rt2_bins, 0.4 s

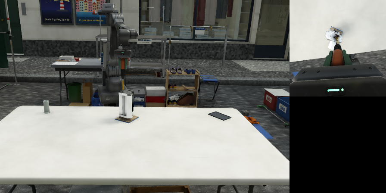R 512 1 1142, -2 0 -100, -29 -96 1, 29. Base. Camera 2295 -313 1518, -92 25 -31, 25 97 2

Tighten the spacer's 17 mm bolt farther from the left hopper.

0 126 130 122 129 128 128 255 128 128 128
